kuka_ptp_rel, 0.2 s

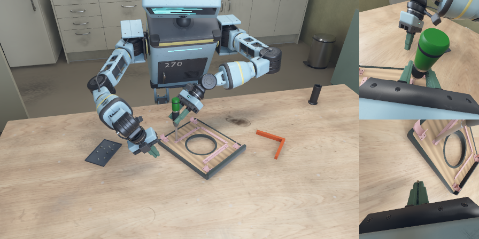R joints 105 32 -68 59 99 -88 21, 632 -214 67, -11 46 -88, -3 88 47, 2. L joints 122 20 -98 106 -124 32 -140, 524 -117 153, 35 -75 -56, -91 -42 0, 31. Torso joints 343. Base. Camera 1480 -264 876, -79 14 -60, 18 98 -1

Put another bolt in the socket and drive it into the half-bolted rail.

R: PTP_REL {A1 -0.23, A2 -3.22, A3 -0.01, A4 -1.77, A5 2.44, A6 1.70, A7 16.92}
R: GRIP(0.1)
L: PTP_REL {A1 -0.18, A2 0.00, A3 -0.06, A4 -0.07, A5 -0.12, A6 -0.10, A7 0.00}
L: GRIP(0.0)
SET_torso({t1 1.1})
